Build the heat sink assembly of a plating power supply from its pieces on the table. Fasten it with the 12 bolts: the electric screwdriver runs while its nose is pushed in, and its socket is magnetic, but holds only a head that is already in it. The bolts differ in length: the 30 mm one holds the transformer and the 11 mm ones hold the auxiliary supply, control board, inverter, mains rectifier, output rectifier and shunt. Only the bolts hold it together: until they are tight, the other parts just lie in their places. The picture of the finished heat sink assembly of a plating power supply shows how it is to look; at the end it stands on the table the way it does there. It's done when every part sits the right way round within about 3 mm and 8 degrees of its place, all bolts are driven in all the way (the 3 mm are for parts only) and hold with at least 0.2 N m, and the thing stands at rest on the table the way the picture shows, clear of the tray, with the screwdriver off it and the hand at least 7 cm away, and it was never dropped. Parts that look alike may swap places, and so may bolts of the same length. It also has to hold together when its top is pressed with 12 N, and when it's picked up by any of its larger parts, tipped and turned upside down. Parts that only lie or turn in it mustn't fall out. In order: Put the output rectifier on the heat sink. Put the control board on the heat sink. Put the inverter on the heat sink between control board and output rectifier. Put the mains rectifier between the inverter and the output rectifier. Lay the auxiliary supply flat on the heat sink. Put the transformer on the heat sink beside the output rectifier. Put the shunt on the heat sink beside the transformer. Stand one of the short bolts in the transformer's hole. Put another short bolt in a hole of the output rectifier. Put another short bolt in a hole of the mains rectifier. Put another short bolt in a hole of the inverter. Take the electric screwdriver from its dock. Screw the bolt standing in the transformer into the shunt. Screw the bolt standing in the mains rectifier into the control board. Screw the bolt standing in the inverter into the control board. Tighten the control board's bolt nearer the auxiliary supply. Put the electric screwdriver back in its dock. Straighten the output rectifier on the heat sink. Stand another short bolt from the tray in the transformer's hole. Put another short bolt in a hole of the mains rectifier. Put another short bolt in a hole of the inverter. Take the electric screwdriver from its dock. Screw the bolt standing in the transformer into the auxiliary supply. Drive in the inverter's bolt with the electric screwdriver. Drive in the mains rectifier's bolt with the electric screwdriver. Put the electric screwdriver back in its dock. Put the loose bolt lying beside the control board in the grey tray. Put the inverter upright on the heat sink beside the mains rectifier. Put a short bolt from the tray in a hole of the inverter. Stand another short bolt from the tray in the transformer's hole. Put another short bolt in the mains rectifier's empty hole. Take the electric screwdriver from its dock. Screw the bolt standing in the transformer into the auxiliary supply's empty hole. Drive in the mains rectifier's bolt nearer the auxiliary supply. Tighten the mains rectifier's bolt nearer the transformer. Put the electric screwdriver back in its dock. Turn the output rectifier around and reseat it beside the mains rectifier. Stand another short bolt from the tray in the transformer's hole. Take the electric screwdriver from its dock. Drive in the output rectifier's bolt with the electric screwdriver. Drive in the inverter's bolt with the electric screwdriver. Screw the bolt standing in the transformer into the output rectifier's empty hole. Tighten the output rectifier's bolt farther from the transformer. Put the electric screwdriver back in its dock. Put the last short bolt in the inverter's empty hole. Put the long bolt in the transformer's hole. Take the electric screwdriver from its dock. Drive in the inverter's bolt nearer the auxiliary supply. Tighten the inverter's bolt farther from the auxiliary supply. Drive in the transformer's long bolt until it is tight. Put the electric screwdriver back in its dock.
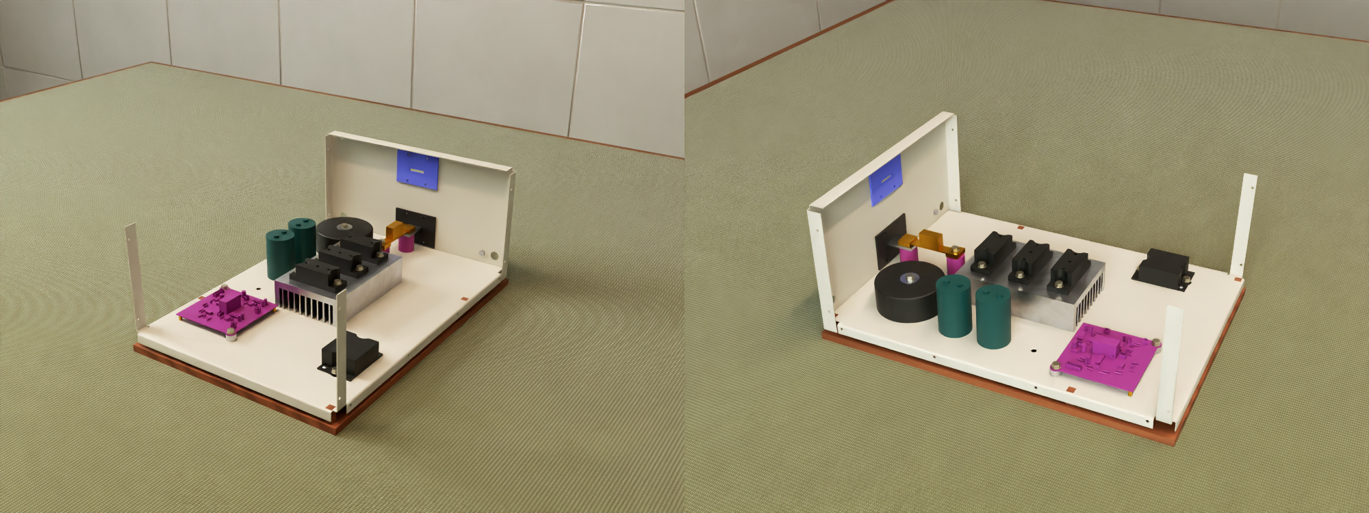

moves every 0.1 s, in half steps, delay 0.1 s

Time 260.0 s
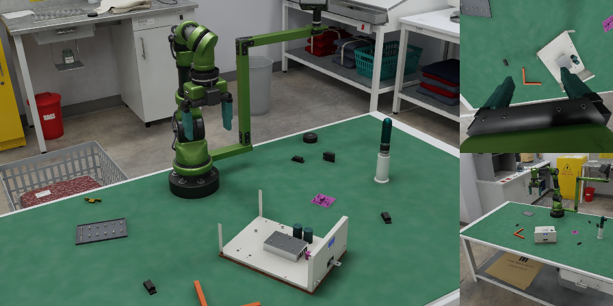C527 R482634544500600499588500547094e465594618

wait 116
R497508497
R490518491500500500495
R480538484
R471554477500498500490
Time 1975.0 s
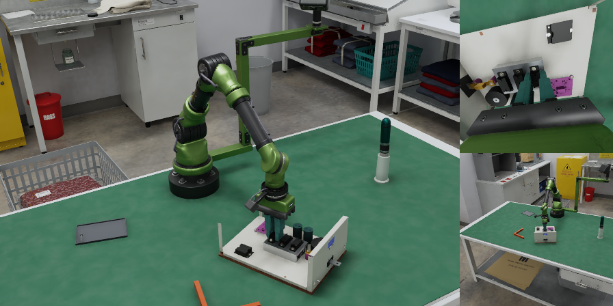C527 R523712540501600500418500557017e486608591

hold
hold
hold
hold
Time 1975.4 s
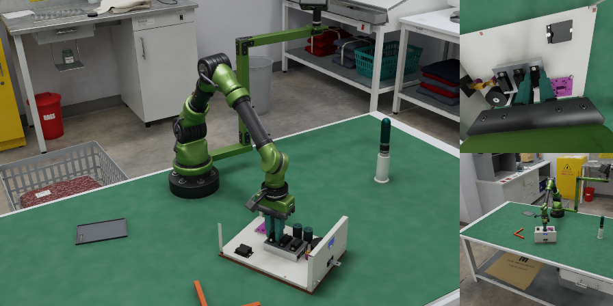C527 R523712540501600500418500557017e486608591

hold
hold
hold
hold
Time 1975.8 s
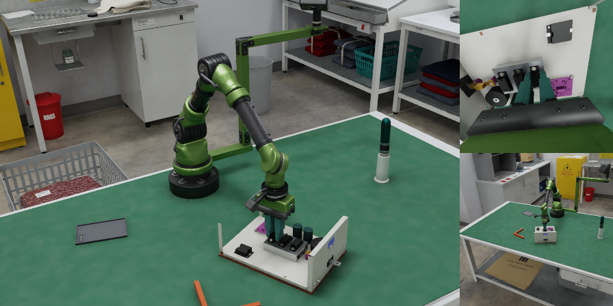C527 R523712540501600500418500557017e486608591

hold
hold
hold
hold
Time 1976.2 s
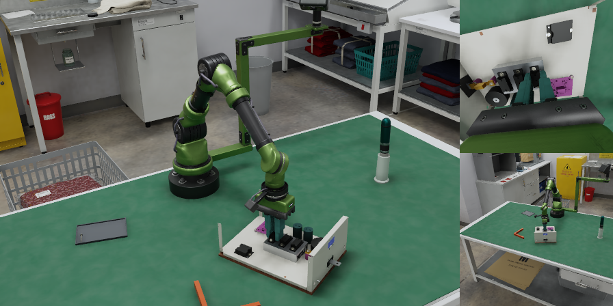C527 R523712540501600500418500557017e486608591

hold
hold
hold
hold
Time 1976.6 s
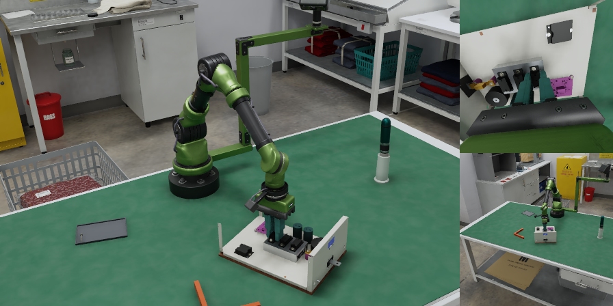C527 R523712540501600500418500557017e486608591

hold
hold
hold
hold
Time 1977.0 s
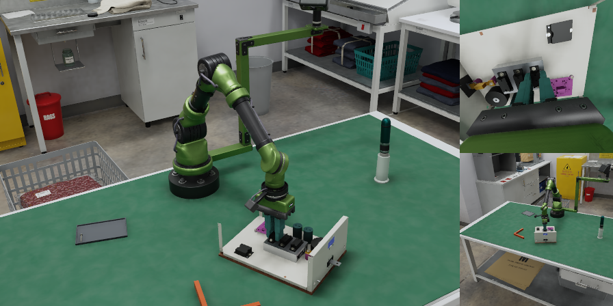C527 R523712540501600500418500557017e486608591

hold
hold
hold
hold
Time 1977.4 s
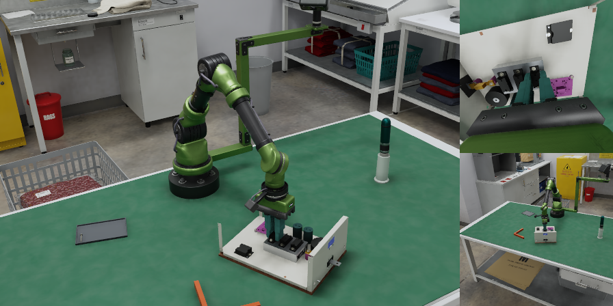C527 R523712540501600500418500557017e486608591

hold
hold
hold
hold
hold
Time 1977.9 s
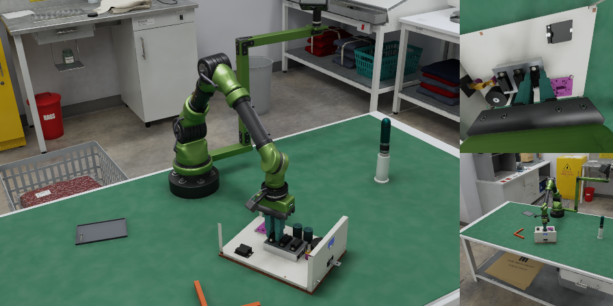C527 R523712540501600500418500557017e486608591

hold
hold
hold
hold
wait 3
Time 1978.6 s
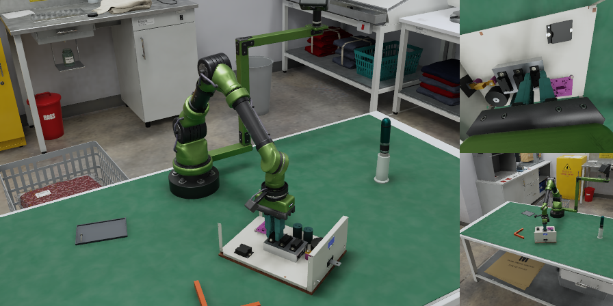C527 R523712540501600500418500557017e486608591

hold
hold
hold
hold
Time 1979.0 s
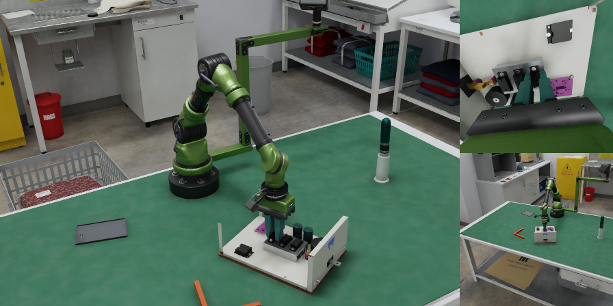C527 R523712540501600500418500557017e486608591

hold
hold
hold
hold
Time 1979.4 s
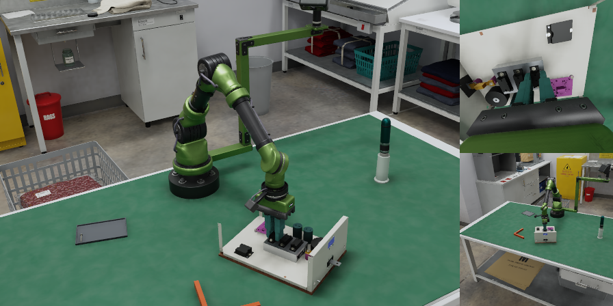C527 R523712540501600500418500557017e486608591

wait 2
R501504498
R500504500
hold
R500504500
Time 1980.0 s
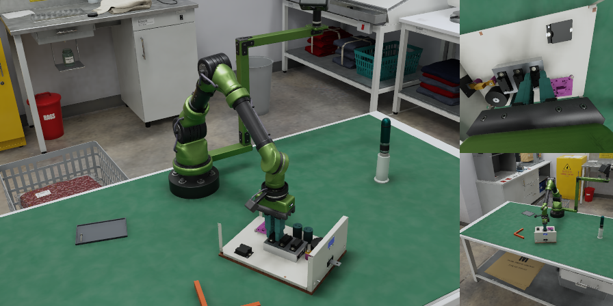C527 R523712540500600500418500557017e486608591

hold
R500504500
hold
hold
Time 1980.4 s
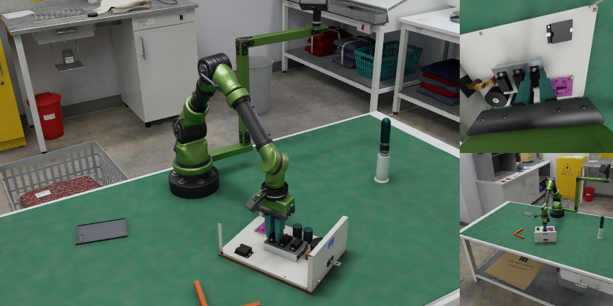C527 R523712540500600500418500557017e487608591

hold
hold
hold
hold
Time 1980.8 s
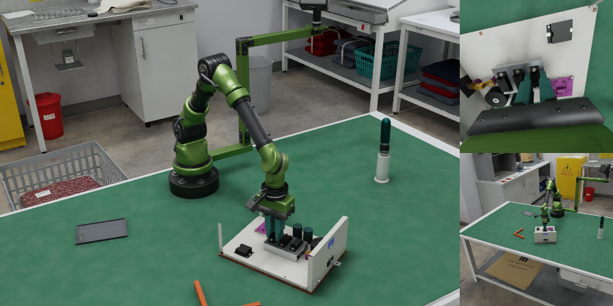C527 R523712540500600500418500557017e487608591

Re490502491
hold
hold
hold
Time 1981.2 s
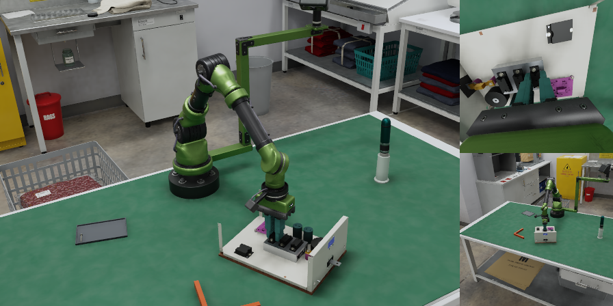C527 R523712540500600500418500557017e485609591

hold
hold
hold
hold
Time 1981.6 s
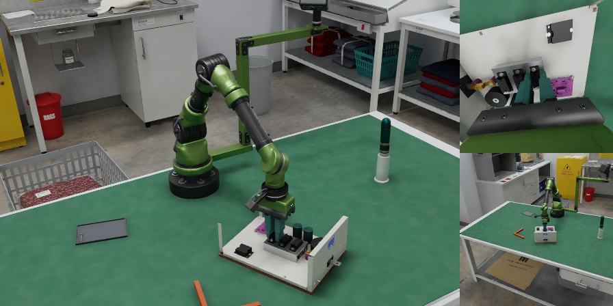C527 R523712540500600500418500557017e485609591

hold
hold
hold
hold
